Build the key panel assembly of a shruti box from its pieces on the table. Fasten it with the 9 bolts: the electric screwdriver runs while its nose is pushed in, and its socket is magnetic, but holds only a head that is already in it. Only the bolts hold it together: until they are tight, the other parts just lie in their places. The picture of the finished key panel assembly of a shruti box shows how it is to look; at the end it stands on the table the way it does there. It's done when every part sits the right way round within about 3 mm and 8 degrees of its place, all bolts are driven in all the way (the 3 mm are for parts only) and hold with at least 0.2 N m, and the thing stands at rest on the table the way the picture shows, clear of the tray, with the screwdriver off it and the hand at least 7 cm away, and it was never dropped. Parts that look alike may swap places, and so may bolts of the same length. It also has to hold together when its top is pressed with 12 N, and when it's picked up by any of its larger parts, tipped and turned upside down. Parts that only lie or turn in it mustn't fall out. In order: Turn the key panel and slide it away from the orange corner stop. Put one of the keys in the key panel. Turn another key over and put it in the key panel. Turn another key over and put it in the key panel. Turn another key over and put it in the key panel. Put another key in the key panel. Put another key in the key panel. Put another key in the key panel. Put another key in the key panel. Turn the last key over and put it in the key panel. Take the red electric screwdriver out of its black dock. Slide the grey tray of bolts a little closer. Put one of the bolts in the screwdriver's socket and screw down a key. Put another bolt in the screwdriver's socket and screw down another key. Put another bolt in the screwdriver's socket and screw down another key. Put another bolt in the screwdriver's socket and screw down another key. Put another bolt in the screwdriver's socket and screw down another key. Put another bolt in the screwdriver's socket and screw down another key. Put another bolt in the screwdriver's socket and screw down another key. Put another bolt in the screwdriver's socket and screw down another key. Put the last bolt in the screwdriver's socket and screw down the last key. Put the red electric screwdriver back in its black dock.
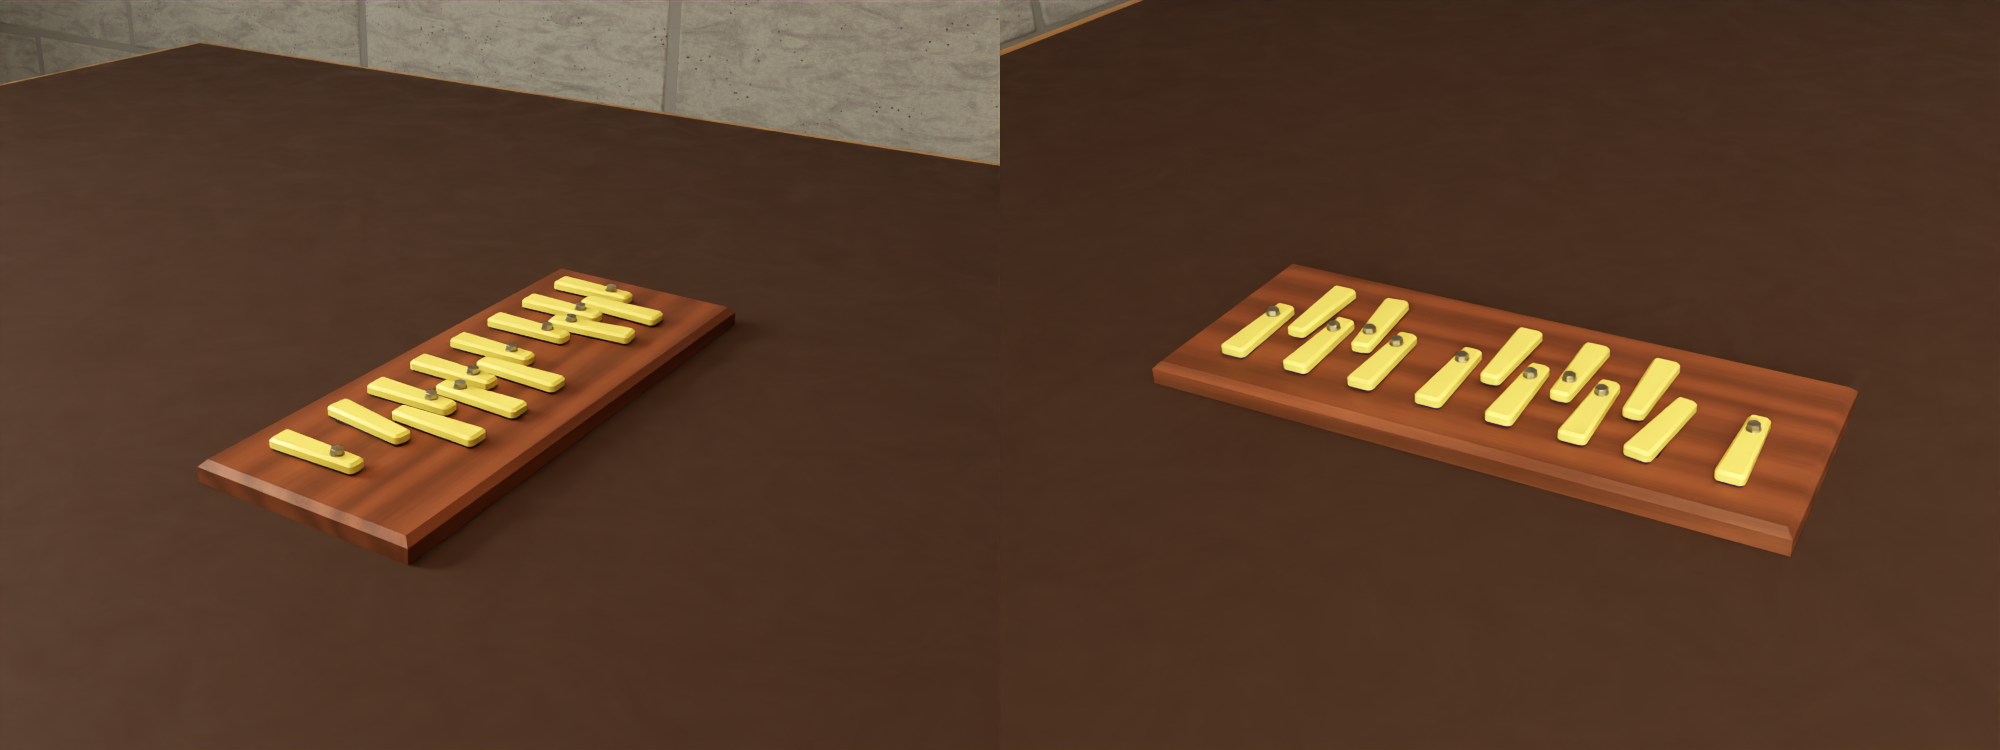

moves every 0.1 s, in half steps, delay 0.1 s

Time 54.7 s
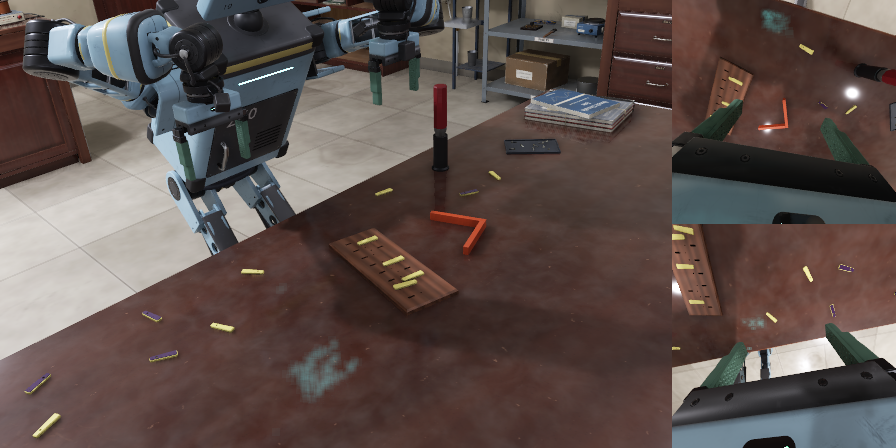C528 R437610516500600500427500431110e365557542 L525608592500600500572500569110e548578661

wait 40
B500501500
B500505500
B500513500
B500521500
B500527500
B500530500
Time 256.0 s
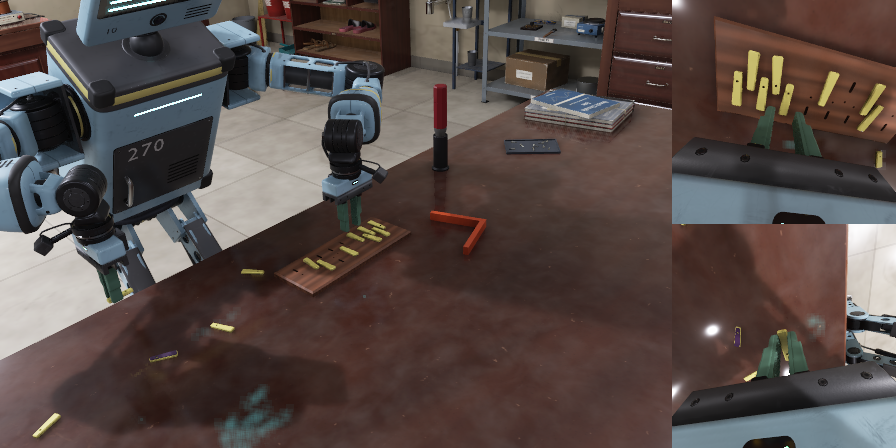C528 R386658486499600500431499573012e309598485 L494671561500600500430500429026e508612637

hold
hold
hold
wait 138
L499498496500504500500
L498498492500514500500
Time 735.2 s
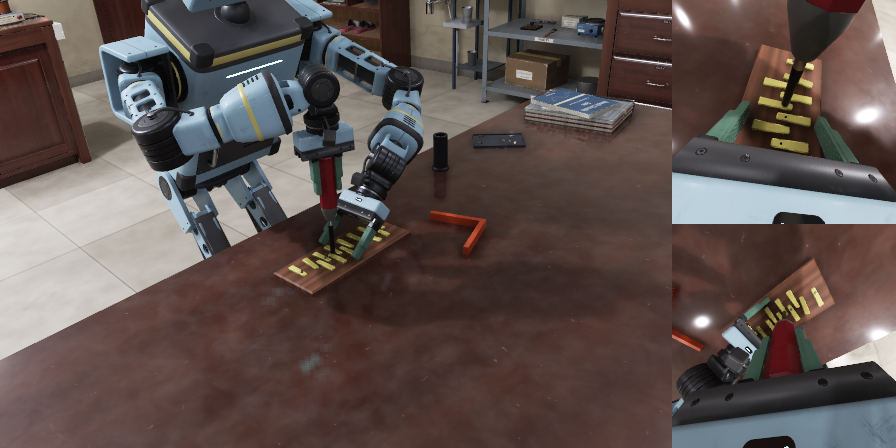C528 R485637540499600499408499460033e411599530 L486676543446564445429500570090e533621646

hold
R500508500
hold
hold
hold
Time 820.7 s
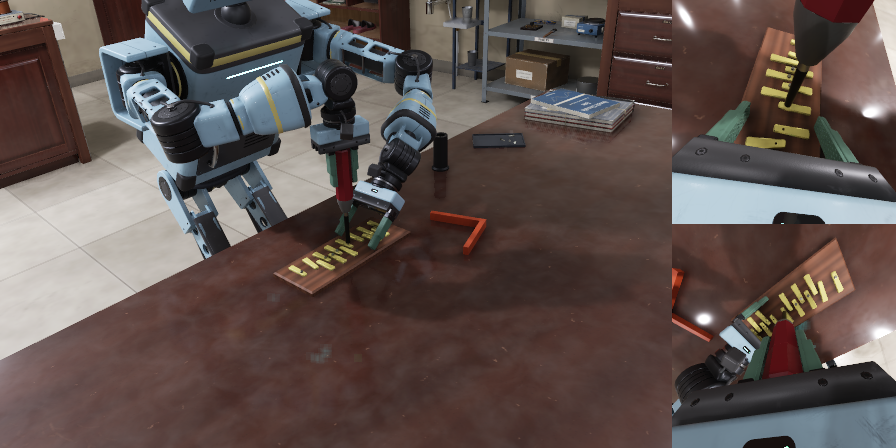C528 R493638549500600500408500460033e419598534 L496676553446564445428500570090e540613654

hold
hold
hold
hold
hold
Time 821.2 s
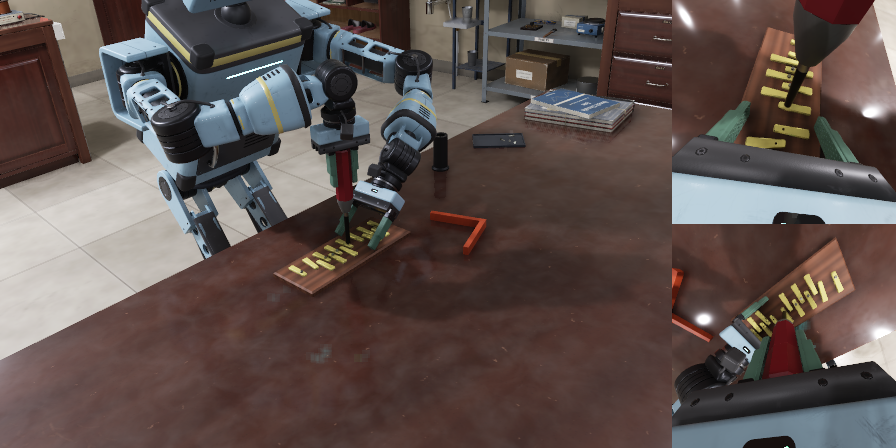C528 R493638549500600500408500460033e419598534 L496676553446564445428500570090e540613654

hold
hold
hold
hold
hold
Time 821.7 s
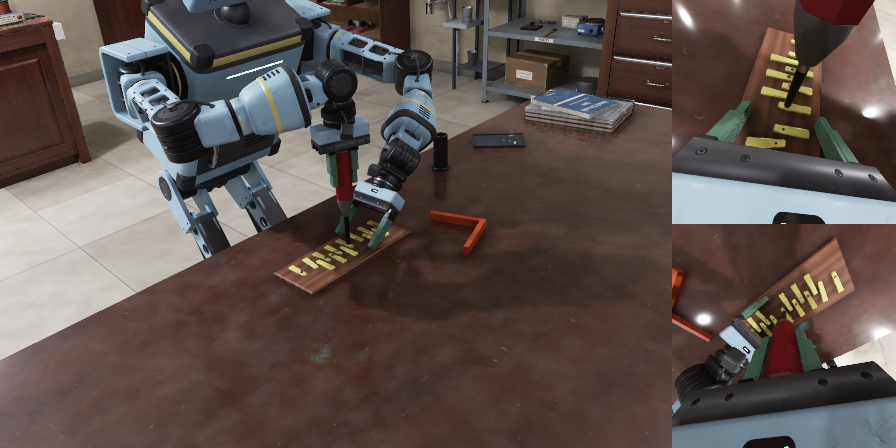C528 R493638549500600500408500460033e419598534 L496676553446564445428500570090e540613654

hold
hold
hold
hold
hold
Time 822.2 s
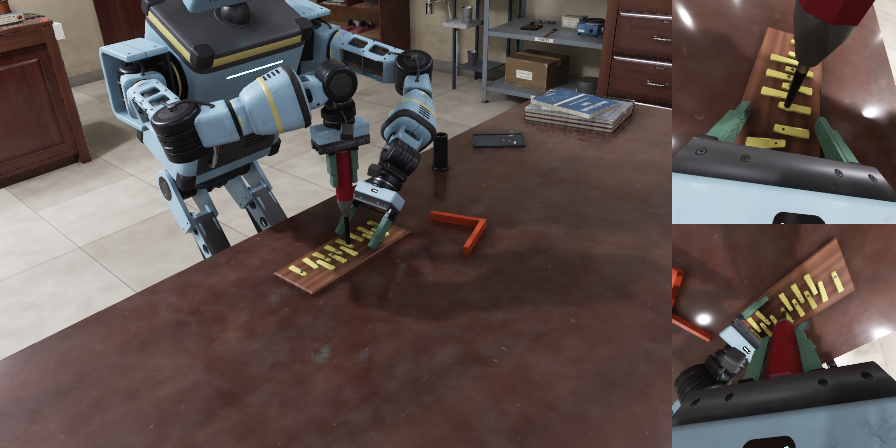C528 R493638550500600500408500460033e419598534 L496676553446564445428500570090e540613654

hold
R500508500
hold
hold
R500508500
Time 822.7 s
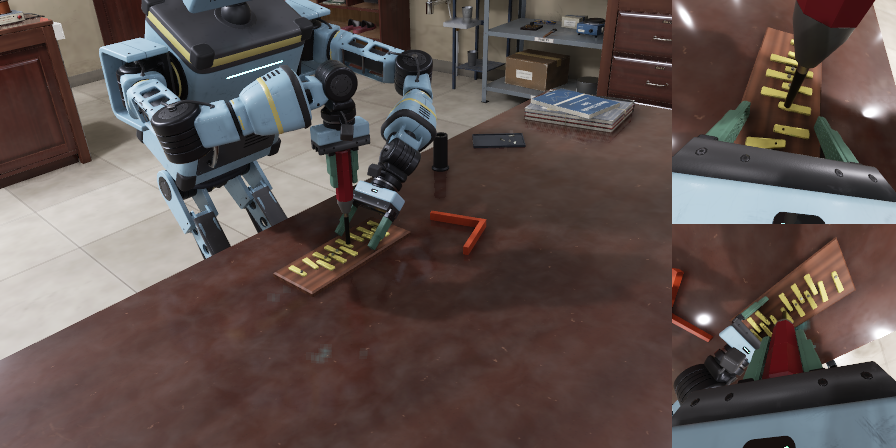C528 R493639550500600500408500460033e419598534 L496676553446564445428500570090e540613654

hold
hold
R499508498
hold
hold
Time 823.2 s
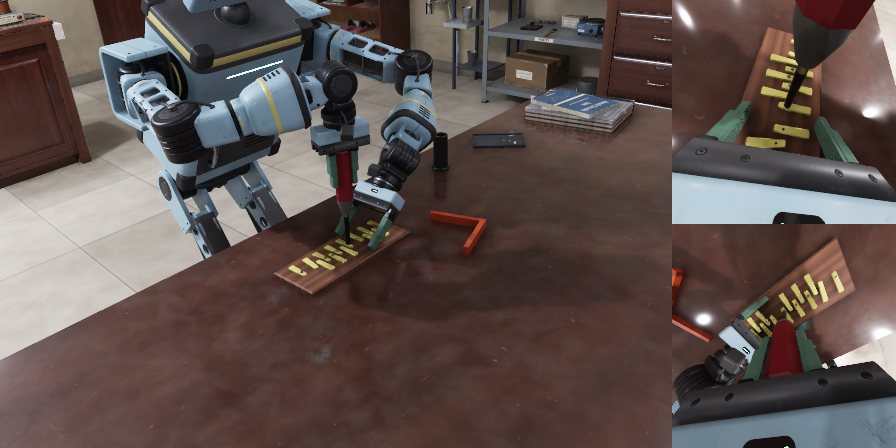C528 R493639549500600500408500460033e419598534 L496676553446564445428500570090e540613654

R500508500
hold
hold
hold
hold
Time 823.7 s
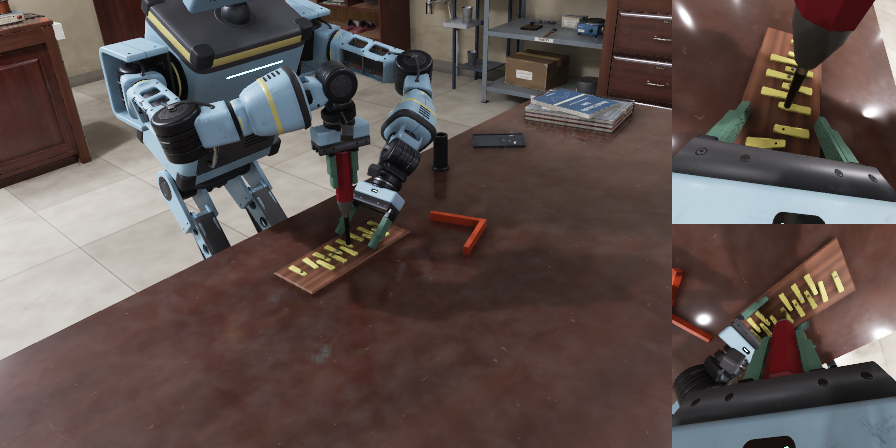C528 R493639550500600500408500460033e419598534 L496676553446564445428500570090e540613654

R500508500
hold
hold
R499508498
hold
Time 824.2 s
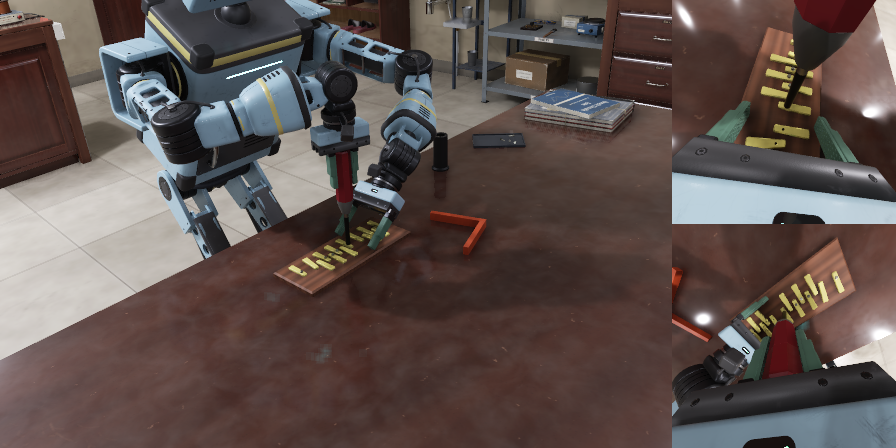C528 R493639550500600500409500459033e419598534 L496676553446564445428500570090e540613654

hold
hold
hold
R500508500
hold
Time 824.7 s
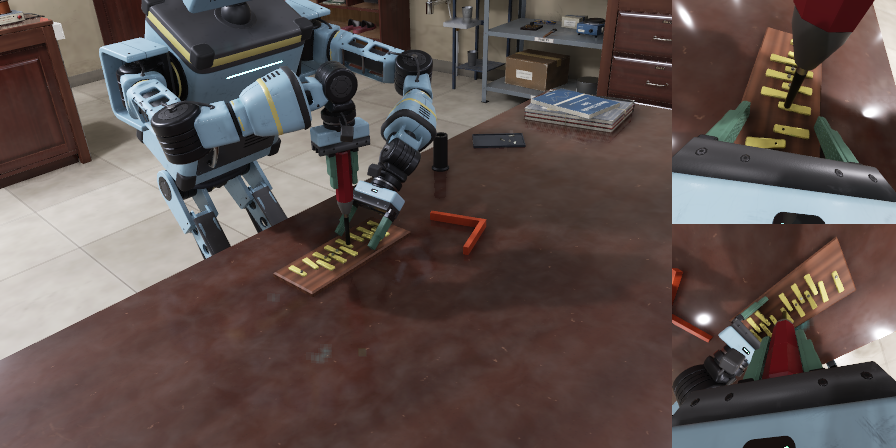C528 R493639549500600500408500460033e419598534 L496676553446564445428500570090e540613654

hold
hold
hold
Re501514502
hold
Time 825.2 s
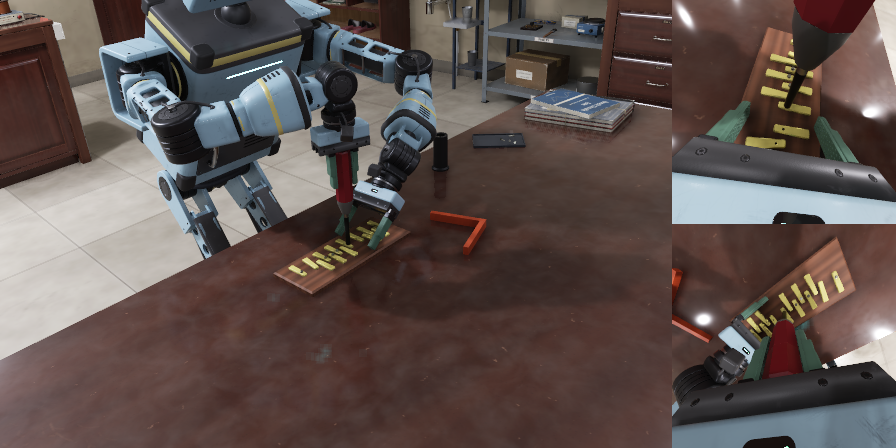C528 R493639550500600500408500460033e419598534 L496676553446564445428500570090e540613654

hold
hold
hold
hold
hold
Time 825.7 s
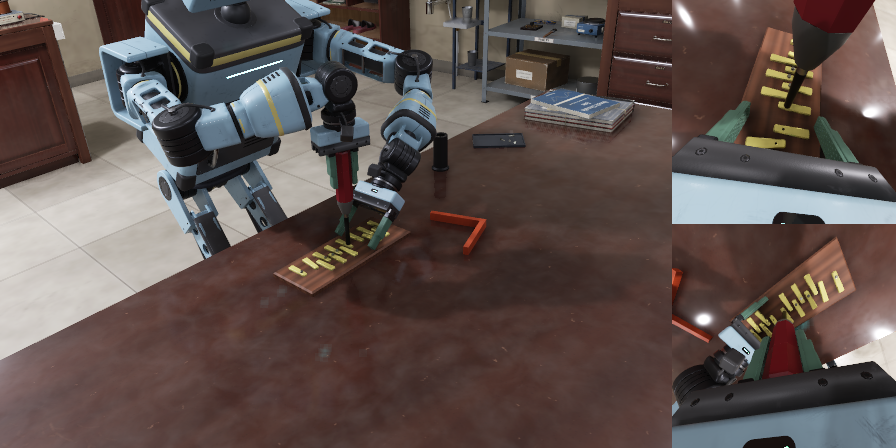C528 R493639550500600500408500460033e419599534 L496676553446564445428500570090e540613654

hold
hold
hold
hold
hold
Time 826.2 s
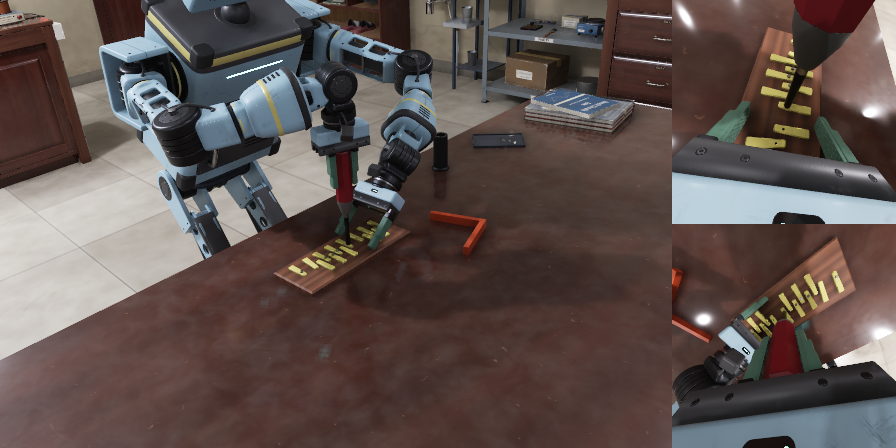C528 R493639550500600500408500460033e419599534 L496676553446564445428500570090e540613654

hold
hold
hold
hold
hold
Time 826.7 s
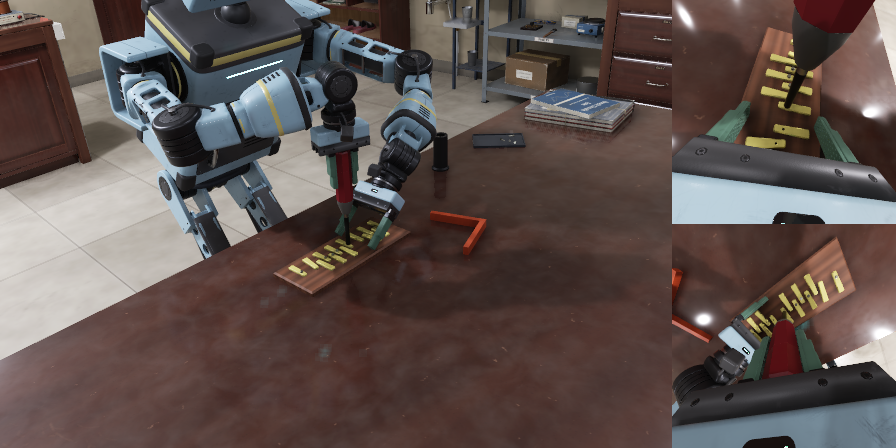C528 R493639550500600500408500460033e419599534 L496676553446564445428500570090e540613654

hold
hold
hold
hold
hold
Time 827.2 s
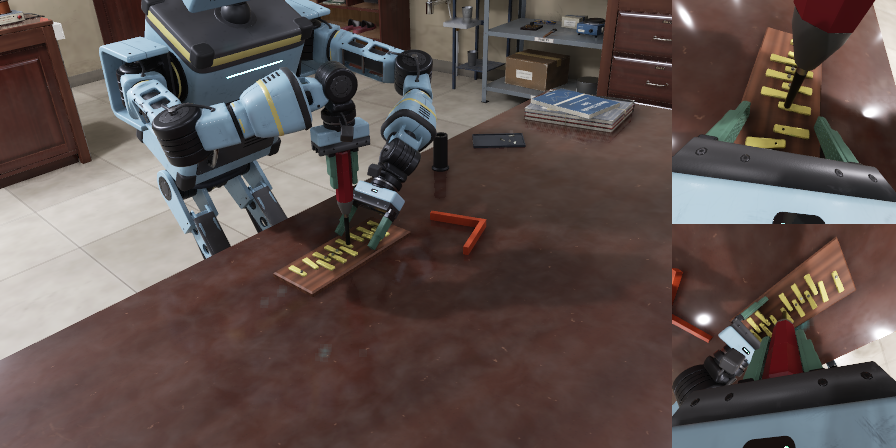C528 R493639550500600500408500460033e419599534 L496676553446564445428500570090e540613654

hold
hold
hold
hold
hold
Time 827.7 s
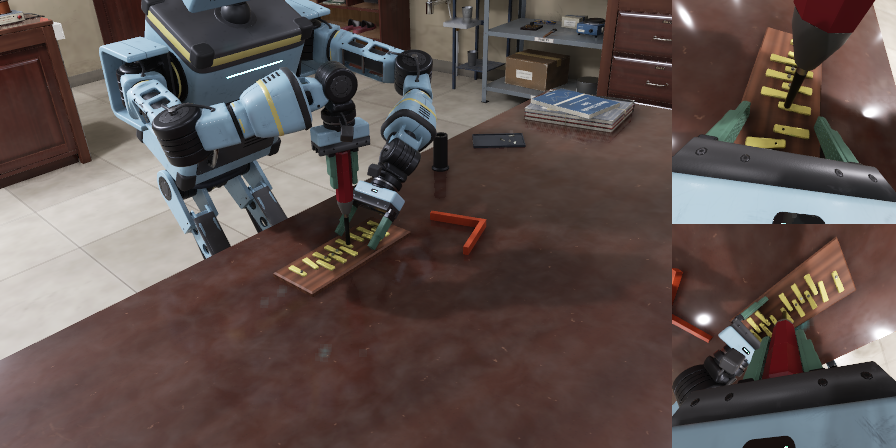C528 R493639550500600500408500460033e419599534 L496676553446564445428500570090e540613654

hold
hold
hold
hold
hold
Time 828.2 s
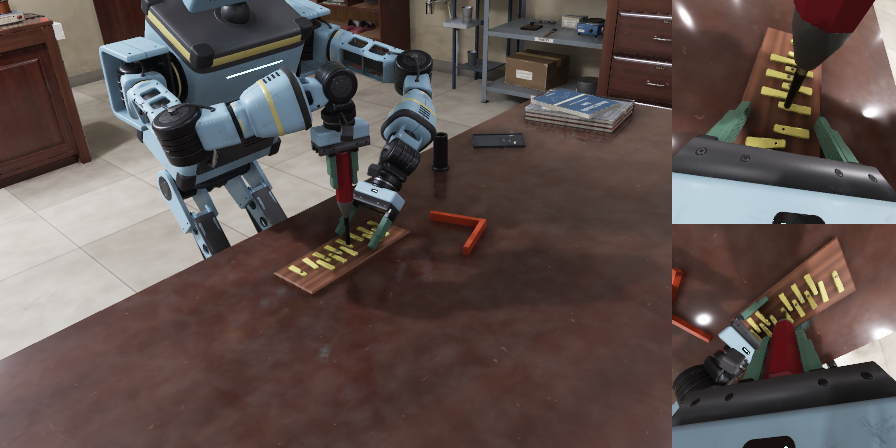C528 R493639550500600500408500460033e419599534 L496676553446564445428500570090e540613654

hold
hold
hold
hold
hold
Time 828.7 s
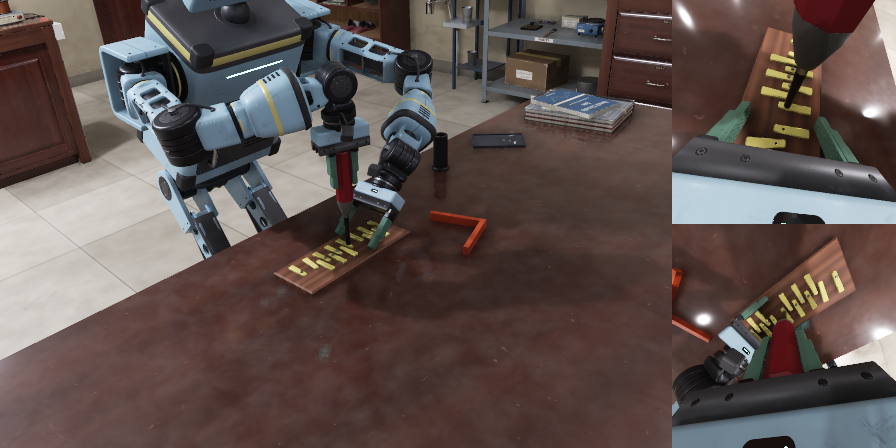C528 R493639550500600500408500460033e419599534 L496676553446564445428500570090e540613654

hold
hold
hold
hold
hold
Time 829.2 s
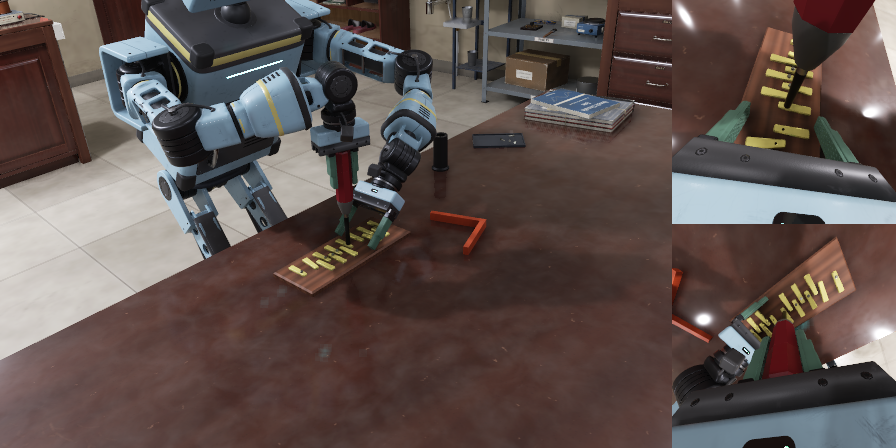C528 R493639550500600500408500460033e419599534 L496676553446564445428500570090e540613654

hold
hold
hold
hold
hold
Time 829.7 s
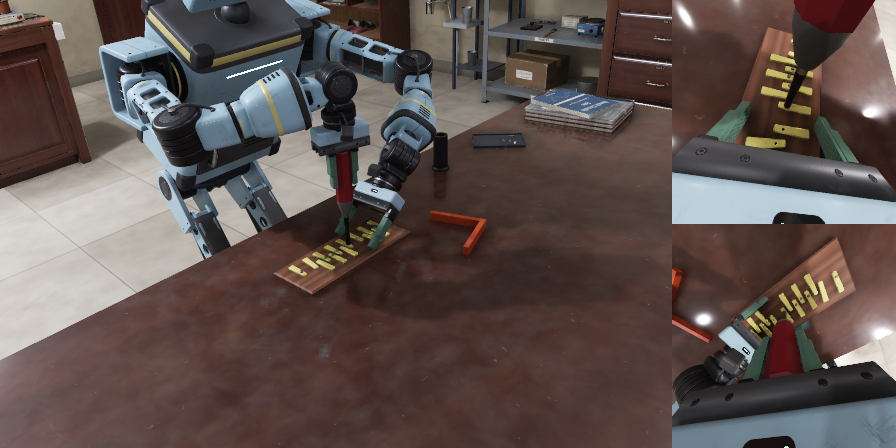C528 R493639550500600500408500460033e419599534 L496676553446564445428500570090e540613654

hold
hold
hold
hold
hold
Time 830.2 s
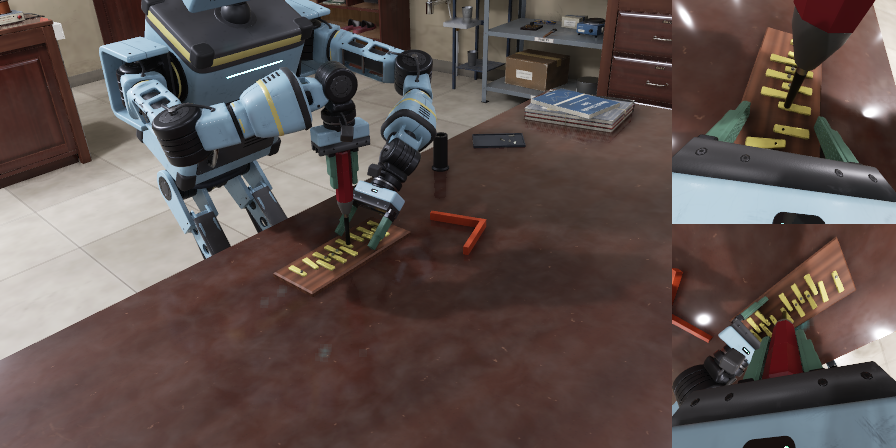C528 R493639550500600500408500460033e419599534 L496676553446564445428500570090e540613654

hold
R500504500
R500498500
R501492498e499486498
R502484499e499472498 L501508502
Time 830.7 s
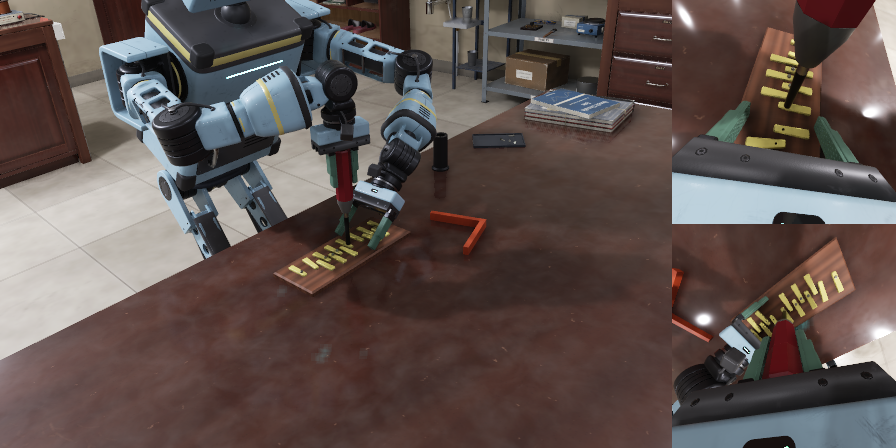C528 R493639550499600500408499460033e419599534 L496676553446564445428500570090e540613654

R502472501 L501504504
R506460507 L505496509
R511464509 L510482514502500499503
R513460511e513466509 L520468519502502499503
R514458513e513454509 L530462531501504498492
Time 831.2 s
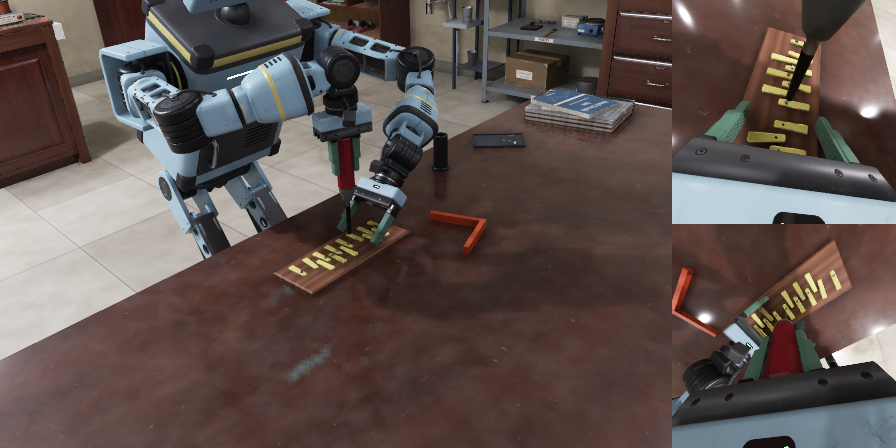C528 R495631551499600500408499460033e421593535 L498673555446564445428500570093e542611655

R514458513 L542468546503508495500e525474543
R516456514 L551476563507512494489
R518454512 L561476568507514494500
R511474511e512474513 L563494578509514493495
R510472507 L567486577507516490500
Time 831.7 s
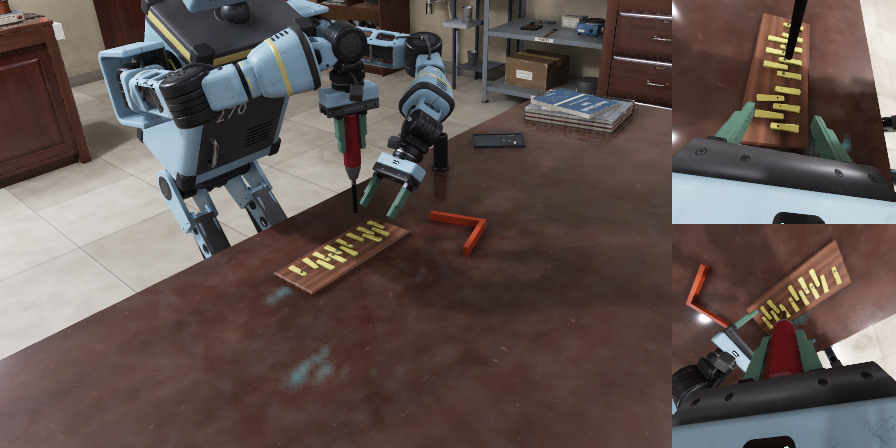C528 R499621554499600500408499460033e425583538 L511666570445569454435500576074e548605667

R505480505 L568486579507516490495
R503494503 L568492581510516491500
R502492501 L572486579507516490494
L572488578506516490500
L570486578507516490495
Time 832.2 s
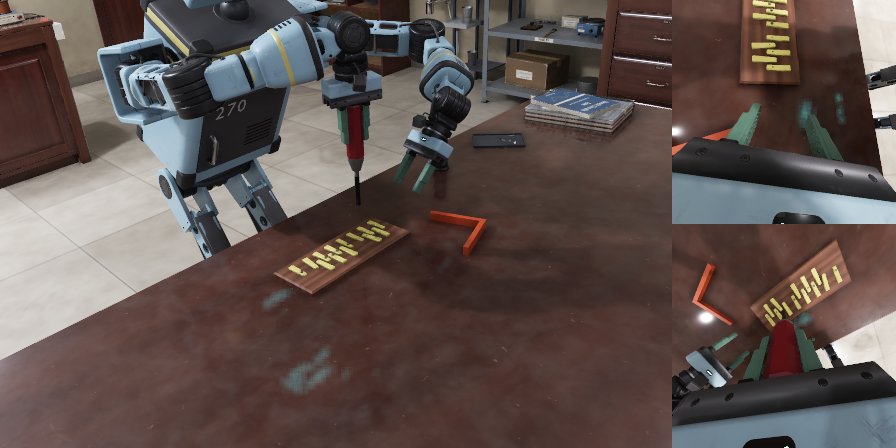C528 R500617555499600500408499460033e427579540 L530663592446577466447500585063e552600683

L569486576507516490500
L571484576505516488495
L572486578505516488500e503480541
Re498494501 L570486580505516488495
L571486582505516488500e501486539
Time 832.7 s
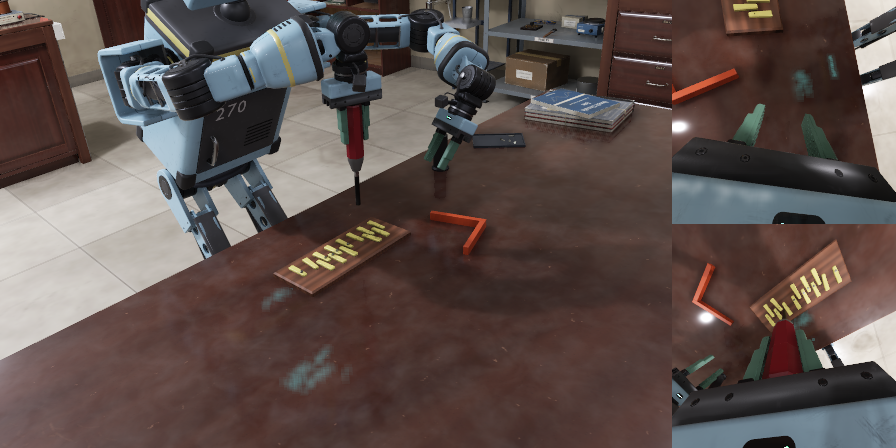C528 R500618555499600500408499460033e427579540 L549659614451584478461501592048e554595696

Re498492501 L572484579505516488494
L569494584507514488500
L571488576504508486495
L568504579507498488500
L572504578506486486495
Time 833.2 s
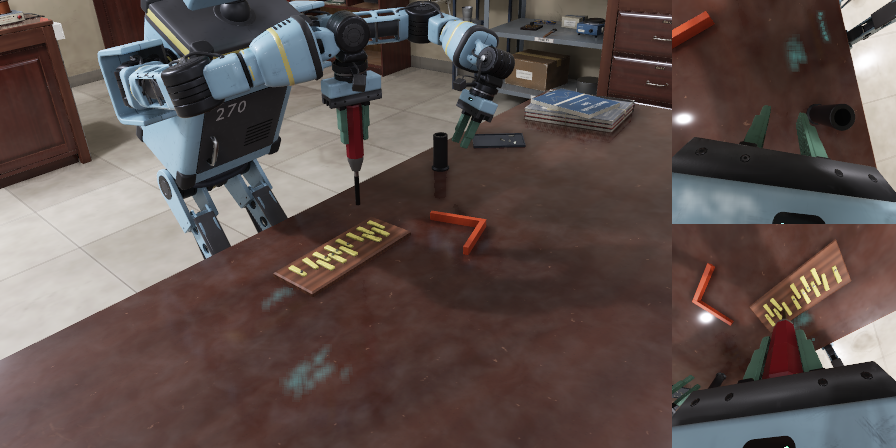C528 R500617555499600500408499460033e427578540 L569656636459590487471500596037e553592707

L570510578508474483500
L570514578507466481495
L568516581509462481500
L567516583510460483495
L567516585512458484500
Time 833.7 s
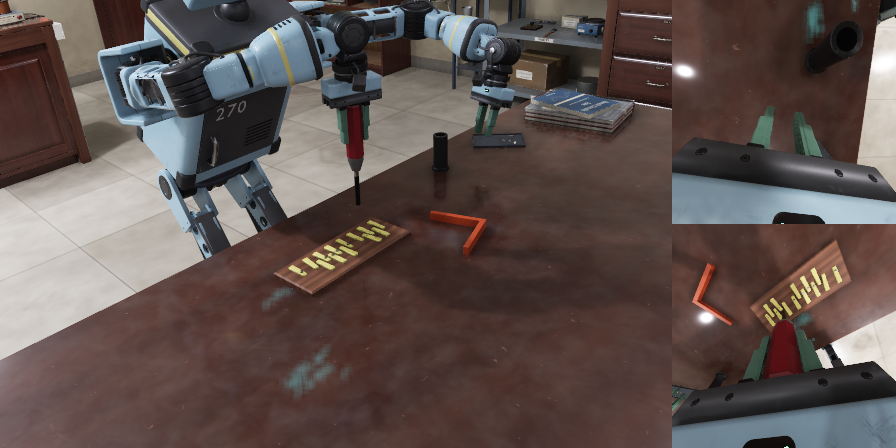C528 R500617555499600500408499460033e427578540 L588659657478596485445500583022e550592720

L569514582513460486494
L569514582515460486500
L566514585515460486496
L558518581515462487500
L551522571514466492500
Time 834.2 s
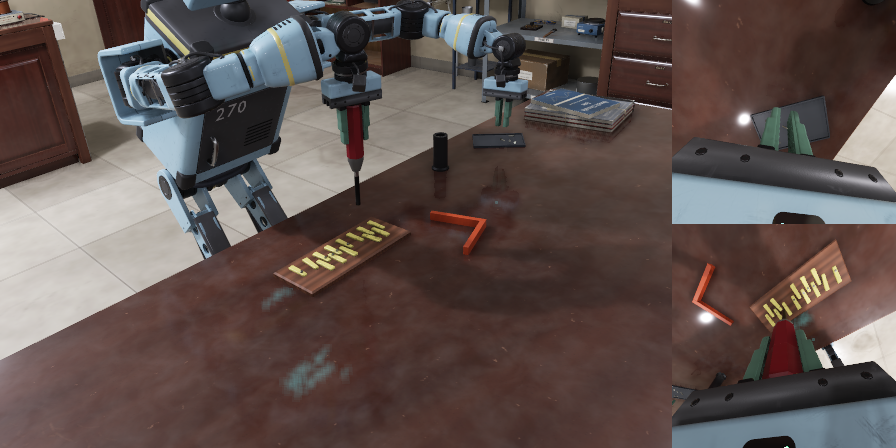C528 R500617555499600500408499460033e427578540 L606663681495600492418500557012e547594728

L540528553511474495500e506502486
L528532534509484495500
L517526518505492496500
L507520509501496498503
L502510501
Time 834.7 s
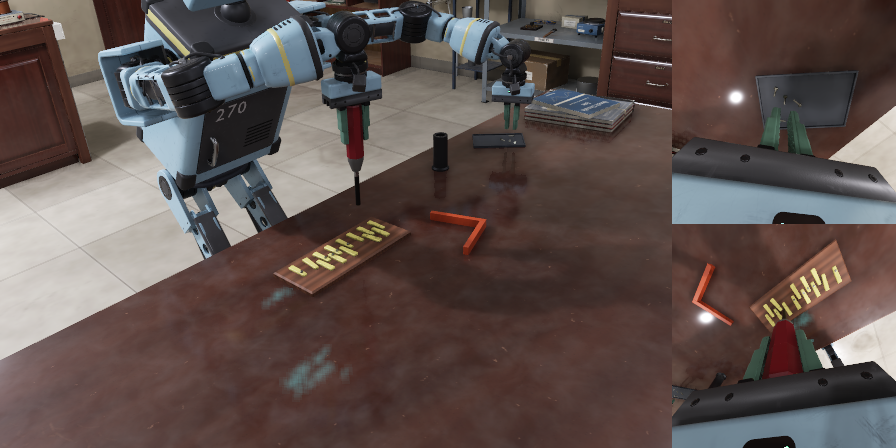C528 R500617555499600500408499460033e427579540 L615671691500600500409500541012e548595724

L500504500
L500500500500500500496
hold
hold
hold
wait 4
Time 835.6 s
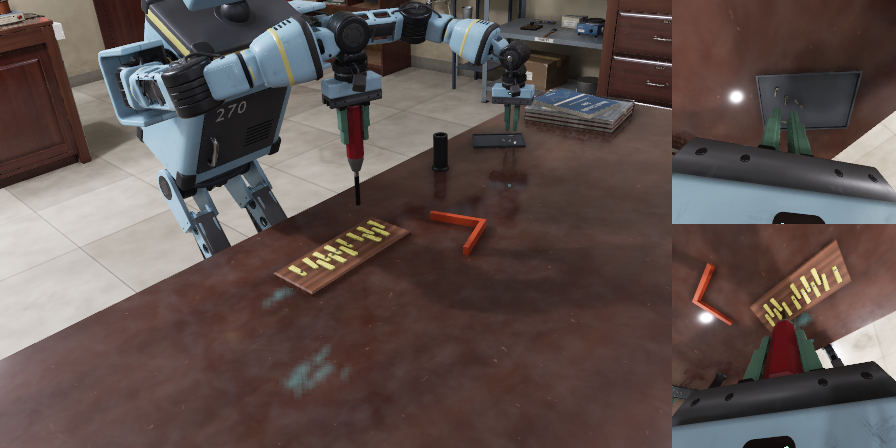C528 R500617555499600500408499460033e427579540 L615672691500600500408500540011e548596724

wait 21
L500504500500502500500
L501508502
L501514502
L501518502500502500500
L501522502
L501524502500502500500
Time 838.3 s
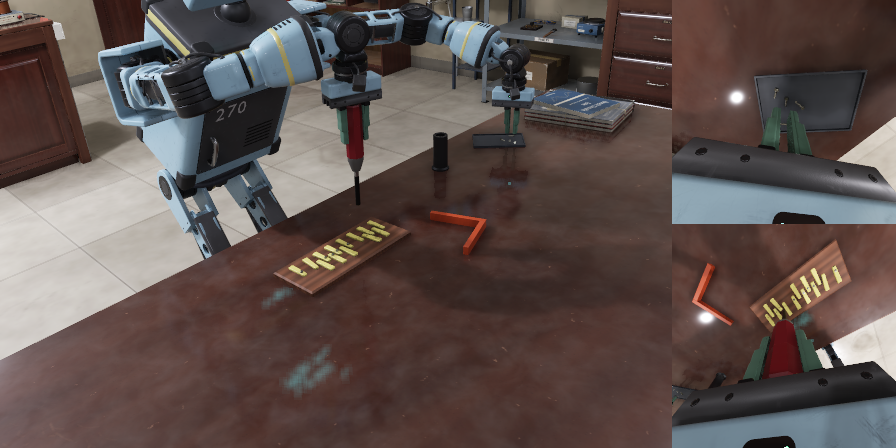C528 R500617555499600500408499460033e427579540 L615675692500600500409500542011e548597723

L500520500
L500514500
L501510502
L501506502
hold
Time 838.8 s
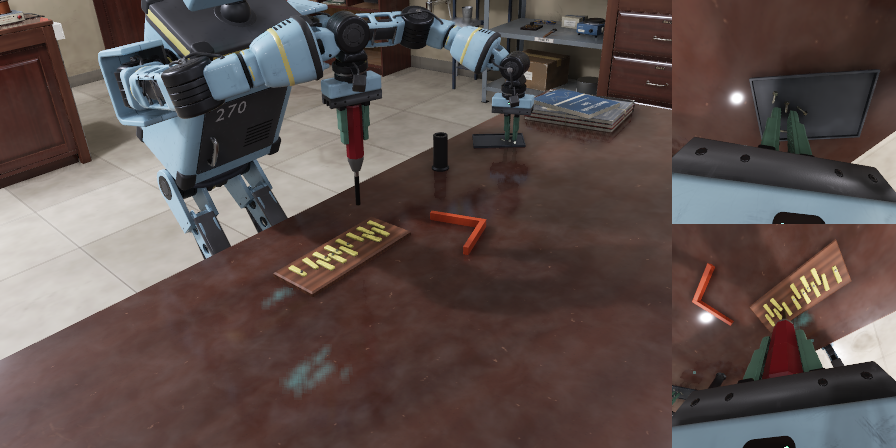C528 R500617555499600500408499460033e427579540 L615679692500600500409500543011e549599722

hold
L500502500500500500489
hold
hold
hold
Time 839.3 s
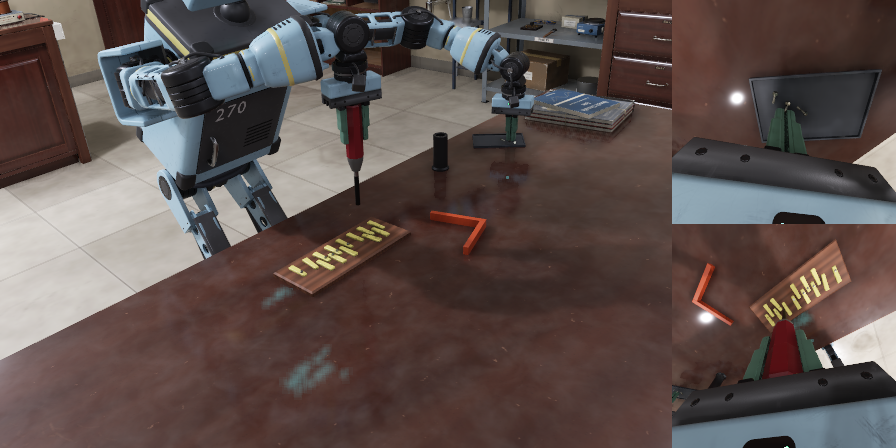C528 R500617555499600500408499460033e427579540 L615680692500600500409500542002e549599722

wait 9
L501502502
L501500504
L504500507
L504500507
L503500503500500500515
L502500501500500500509
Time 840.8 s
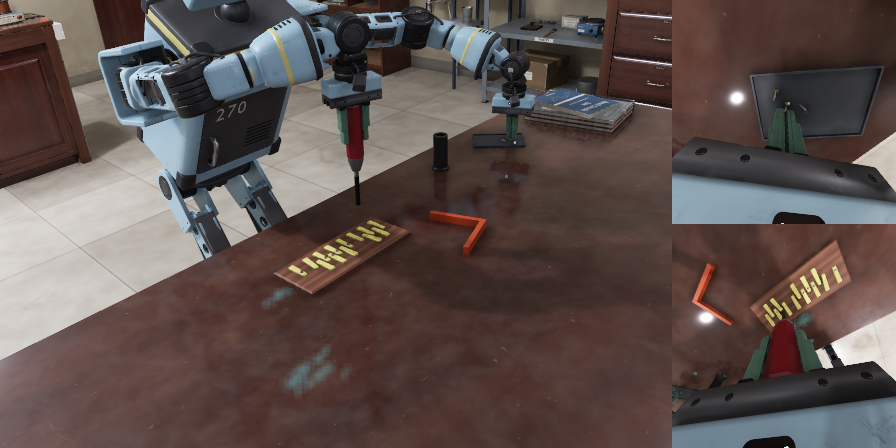C528 R500617555499600500408499460033e427579540 L616680693500600500409500543002e549599722

hold
hold
hold
L499500498
L499500496
L499498496
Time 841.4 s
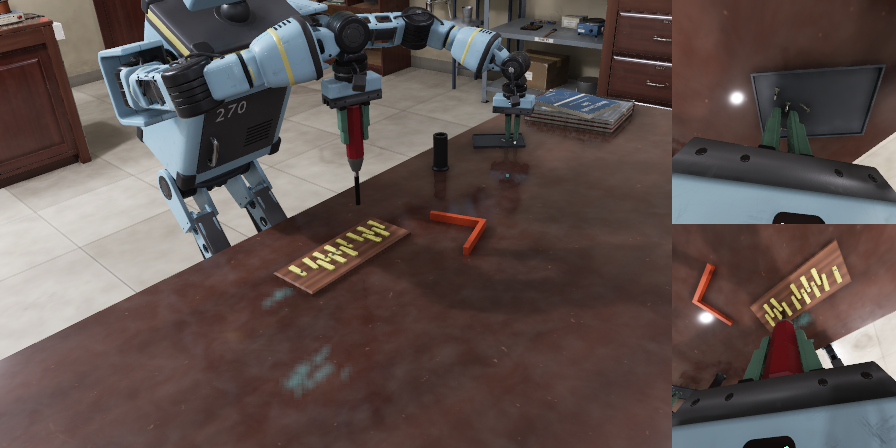C528 R500617555499600500408499460033e427579540 L616680693500600500409500542011e549599721

L497498497
L498500499
hold
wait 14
L499500498
L498502499
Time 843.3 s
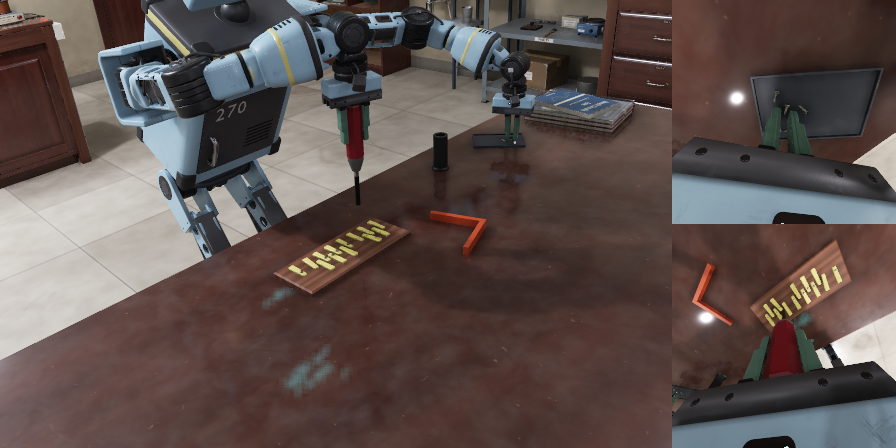C528 R500617555499600500408499460033e427579540 L616680693500600500409500543011e549599722

L498502499
hold
L498502499500500500489
hold
L500502500
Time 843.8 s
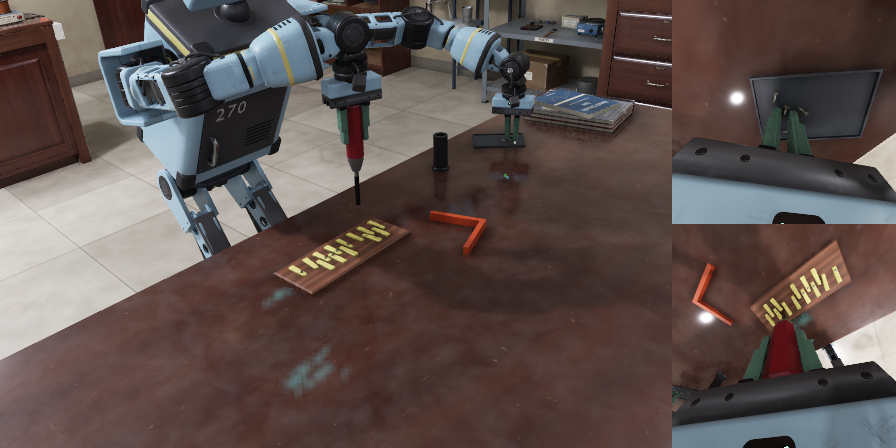C528 R500617555499600500408499460033e427579540 L615680692500600500409500543004e549599722

hold
hold
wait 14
L500502500500500500508
L500498500
L500492500
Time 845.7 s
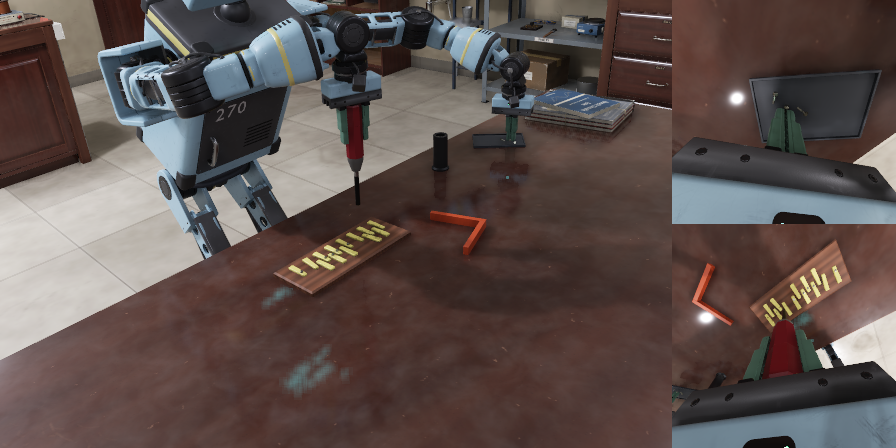C528 R500617555499600500408499460033e427579540 L615680692500600500409500543002e549599722

L500478500
L499466498
L491460490498502501500
L479462477497506503500
L466470460493510504500
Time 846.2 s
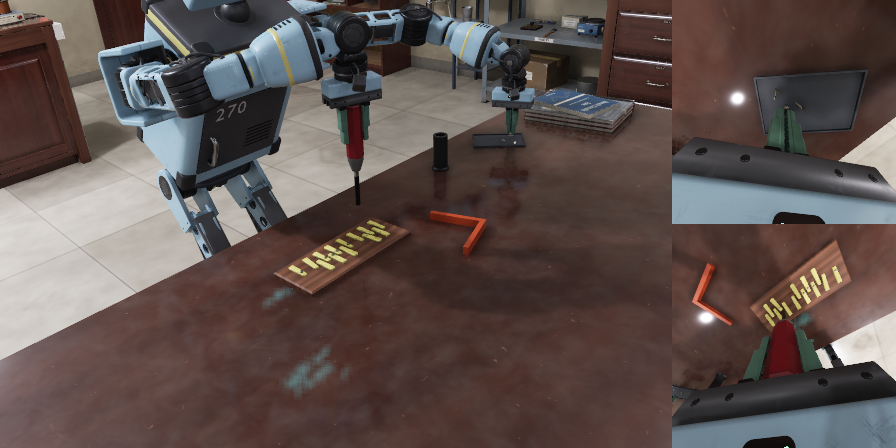C528 R500617555499600500408499460033e427579540 L614673691500600499410500543002e548596724

L452482441489514505500
L443492429486518508500
L437498422484520511500e500494500
L434502421486522510500
L431502418486522510500
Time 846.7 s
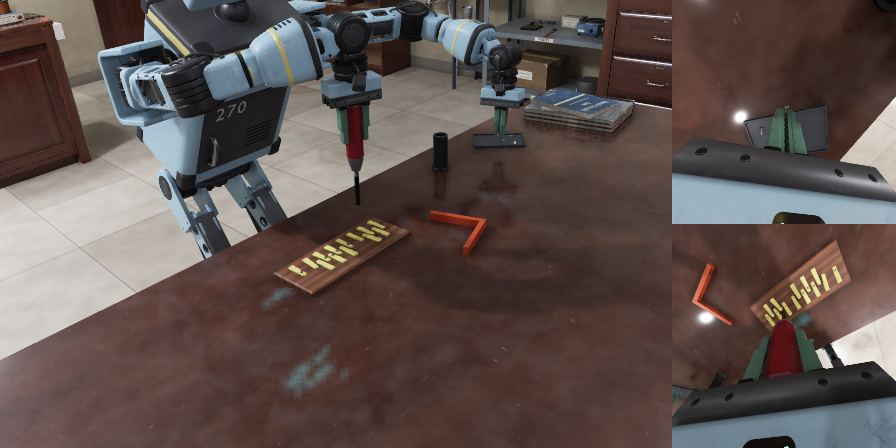C528 R500617555499600500408499460033e427578540 L601669675493599489417500555002e547595727

L430502420487520512500
L430498422485520513500
L430496422485520514500e510498476
L428496422487520514500
L430494422489520513500
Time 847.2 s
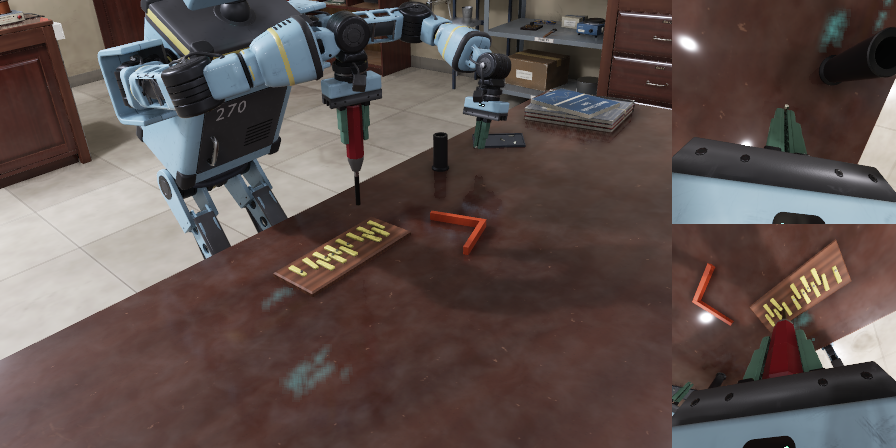C528 R500617555499600500408499460033e427579540 L582669653479596479429500571002e549595723

L429496418489522513500
L430498420489522513500e514504453
Re498496501 L430498422490520515500
L430498422490520515500
L431496424490520515500e509508442
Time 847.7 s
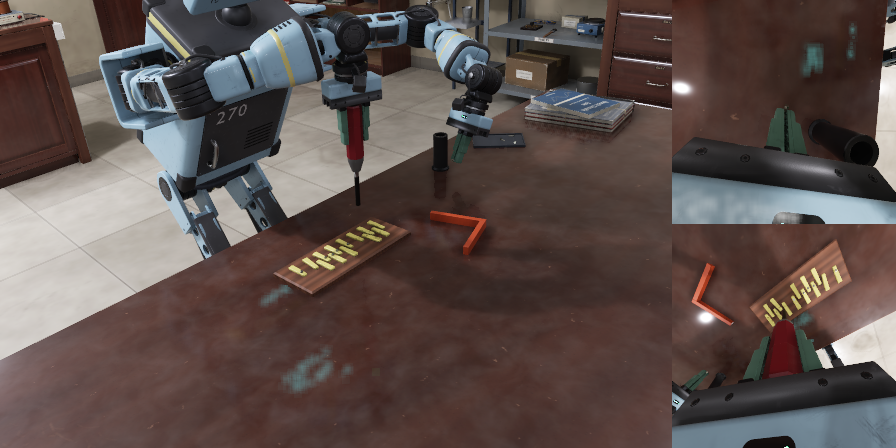C528 R500618555499600500408499460033e427579540 L563668631463590476445500583002e552596711

L431498426490520515500
L433500425492520515500
L431500426492520517500
L431496424492520517500
L431498426493516519500e491520424
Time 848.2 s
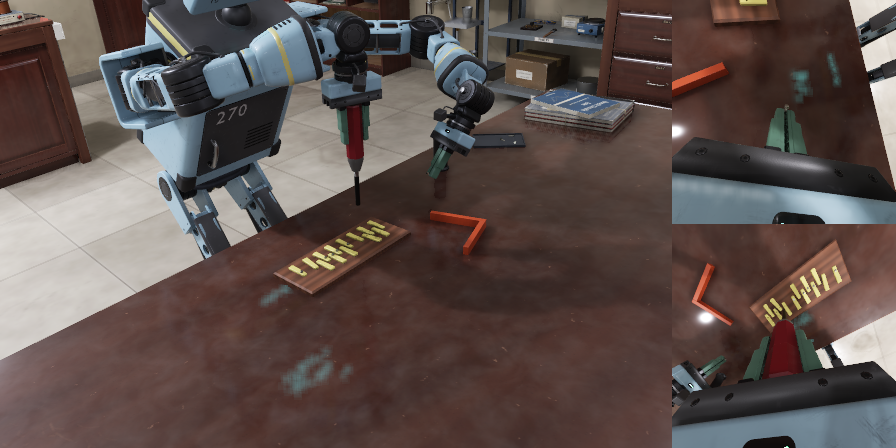C528 R500617555499600500408499460033e427578540 L544667610446581478462500593002e554601693

L430498422492510523500
L430496420490498530500
L428496421487486537500
L433490417481474543500
L433488415476464548500e483564490
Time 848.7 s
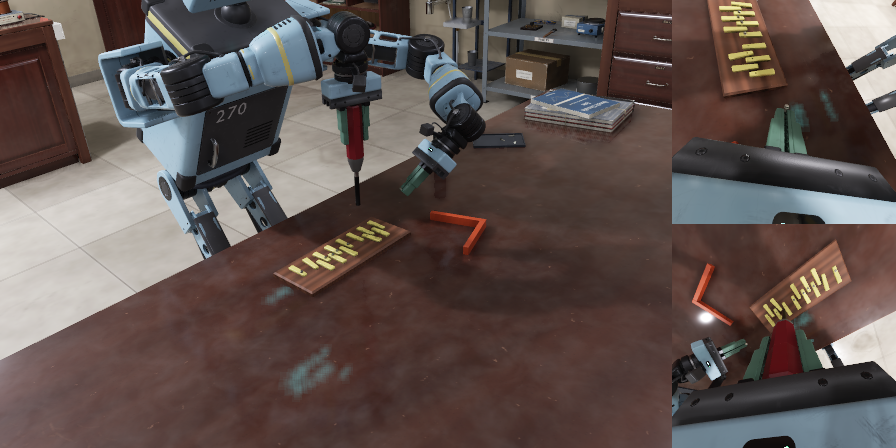C528 R500617555499600500408499460033e426578540 L525666588427563474466500594002e550610675

L434488413474460549500
L436486414471462545500
L443488423473466537500
L451490431477472529500
L462490446485480519500
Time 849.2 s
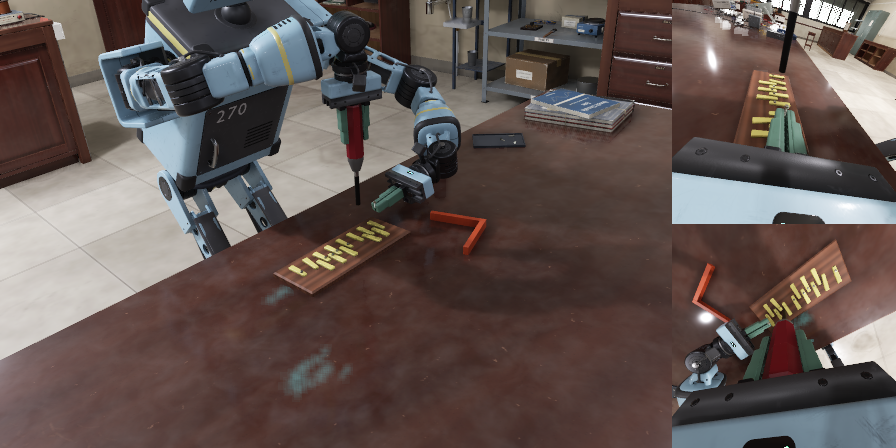C528 R500617555499600500408499460033e426578540 L507663565423520439438500578002e542630672

L469494463492490508500
L479494477497496503500
L486496485
L492498494
hold
